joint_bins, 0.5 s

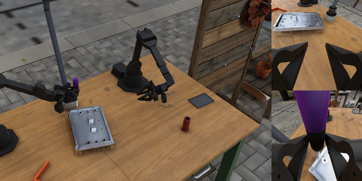R joints 66 -2 122 91 38 70, 128 -9 966, -29 88 -38, 95 31 0, 31. L joints 5 10 111 50 94 49, 332 289 913, -46 -73 -51, -84 54 0, 40. Camera 1455 -764 2194, -58 52 -63, 63 77 7

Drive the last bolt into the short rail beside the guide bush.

128 128 130 132 127 124 80 128 128 128 128 128 128 153
